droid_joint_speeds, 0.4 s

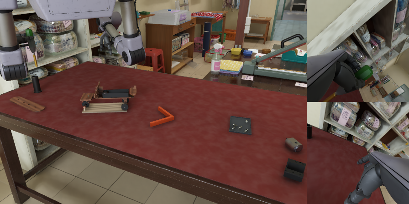R joints -2 8 121 6 -82 4, 450 -301 1002, 0 0 -100, 100 0 0, 72, tips 15 -13 123, 26 104 125, 5 44 74, -11 40 66, -27 38 60. L joints 9 1 99 73 -40 24, 594 91 1107, 26 -97 1, -96 -26 -4, 25, tips 15 -25 125, 22 -65 126, 5 -65 126, -13 -66 122, -30 -58 109. Torso joints 593. Base. Camera -1002 301 1391, 76 -49 -43, -54 -84 -1

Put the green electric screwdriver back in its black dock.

[-0.01, 0.01, 0.01, 0.01, 0.00, 0.01, 0.25, 0.000, 0.000, 0.000, 0.000, 0.000, 0.000, 0.000, 0.000, 0.000, 0.000, 0.000, 0.000, 0.000, 0.000, 0.000, -0.01, -0.01, 0.01, -0.01, 0.00, 0.00, 0.90, 0.003, 0.000, 0.000, 0.000, 0.000, 0.000, 0.000, 0.000, 0.000, 0.000, 0.000, 0.000, 0.000, 0.000, 0.000, 0.000, 0.129, 0.048, -0.001]
